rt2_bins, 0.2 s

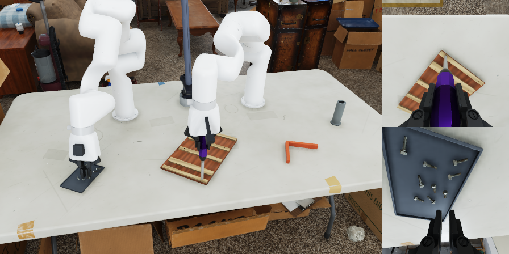R 514 -477 53, 28 -8 -96, 27 96 0, 10. L 598 -59 188, -1 0 -100, 0 -100 0, 27. Camera 1471 -266 861, -81 15 -56, 18 98 0

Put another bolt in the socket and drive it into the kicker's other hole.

0 127 128 126 129 131 128 218 128 128 128 128 128 128 251
